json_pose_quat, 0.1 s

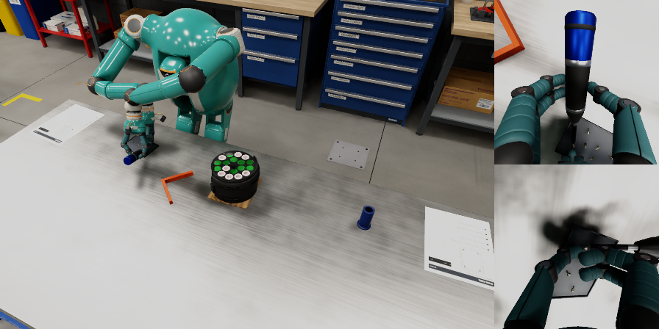R 349 -44 19, 31 10 -95, 90 29 32, 0, tips 0 0 145, 12 11 108, -12 11 109. L 494 1 75, 42 13 -90, 31 -95 0, 28, tips 0 23 145, 12 -22 146, -12 -22 146. Base. Camera 1305 875 1007, -68 -31 -67, -41 91 -1
{"right": {"position": [0.349, -0.044, 0.019], "rotation": [0.097, 0.581, 0.797, 0.132], "gripper": 0.000, "thumb": [0.000, 0.000, 0.145], "index": [0.012, 0.011, 0.108], "middle": [-0.012, 0.011, 0.109]}, "left": {"position": [0.494, 0.001, 0.075], "rotation": [0.034, -0.962, -0.153, -0.226], "gripper": 0.028, "thumb": [0.000, 0.023, 0.145], "index": [0.012, -0.022, 0.146], "middle": [-0.012, -0.022, 0.146]}, "base": [0.000, 0.000, 0.000]}

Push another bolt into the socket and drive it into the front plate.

{"right": {"index": [0.012, 0.012, 0.109]}, "left": {"position": [0.493, 0.001, 0.076], "gripper": 0.013, "thumb": [0.000, -0.001, 0.136], "index": [0.012, -0.003, 0.138], "middle": [-0.012, -0.004, 0.139]}}
